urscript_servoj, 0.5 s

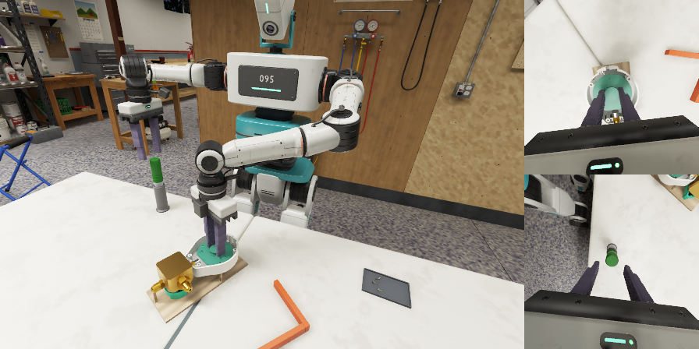R joints 90 75 -82 124 -86 96 -41, 360 -320 224, 0 1 -100, 100 2 0, 58. L joints 79 7 -95 67 -98 80 -143, 511 10 70, 0 0 -100, 42 91 0, 32. Torso joints 381. Base. Camera 933 280 540, -84 -30 -45, -36 93 4
servoj([1.5728, 1.3030, -1.4384, 2.1665, -1.4943, 1.6808, -0.7182]) # right
rq_move(140) # right
servoj([1.3757, 0.1199, -1.6568, 1.1724, -1.7093, 1.3980, -2.5008]) # left
rq_move(192) # left
set_torso([0.381])
set_base([0.000, 0.000, 0.0000])

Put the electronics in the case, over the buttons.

rq_move(141) # right
servoj([1.3719, 0.1206, -1.6594, 1.1710, -1.7126, 1.3927, -2.5020]) # left
rq_move(254) # left
set_base([0.000, 0.000, -0.0001])
